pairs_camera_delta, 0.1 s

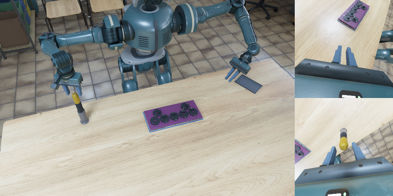R -352 -25 1050, -1 64 77, -99 -10 7, 50. L 476 -113 1280, -60 77 21, -61 -61 50, 15. Base. Camera 1031, 1 -64 -77

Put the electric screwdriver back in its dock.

R: position x=+0 y=-13 z=-14 rotation rx=+0.1 ry=+0.0 rz=+0.0 | L: position x=+0 y=+0 z=+0 rotation rx=+0.0 ry=+0.0 rz=+0.0 | base forward=+0 left=+0 turn_left=+0.0
